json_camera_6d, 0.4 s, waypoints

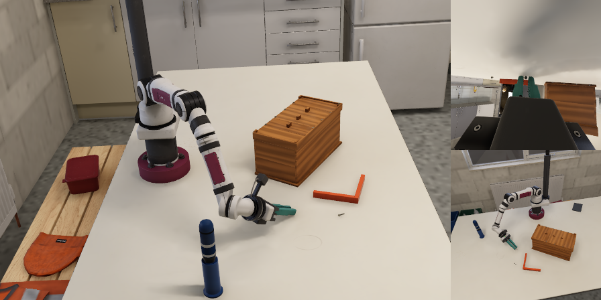R 182 172 1624, 70 12 70, -64 -34 69, 10. Camera 975, -8 -87 -49
{"arm": {"position": [0.182, 0.172, 1.624], "rotation": [-0.318, 0.934, 0.161, -0.639, -0.336, 0.692], "gripper": 0.010}}

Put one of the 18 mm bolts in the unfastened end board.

{"arm": {"position": [0.182, 0.168, 1.623], "rotation": [-0.324, 0.933, 0.154, -0.642, -0.337, 0.689], "gripper": 0.000}}
